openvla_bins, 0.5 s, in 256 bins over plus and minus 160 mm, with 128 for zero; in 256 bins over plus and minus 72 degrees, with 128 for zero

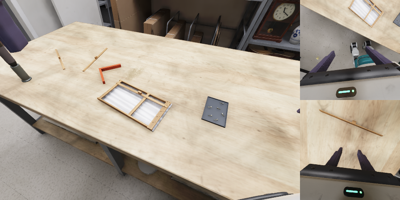R 573 67 483, 0 67 74, -28 71 -64, 63. L -225 -62 143, 0 67 74, 99 -13 12, 128. Base. Camera 480, 0 -67 -74

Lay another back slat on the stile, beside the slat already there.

200 147 120 128 139 141 125 128 128 128 128 128 128 255 128 128 128
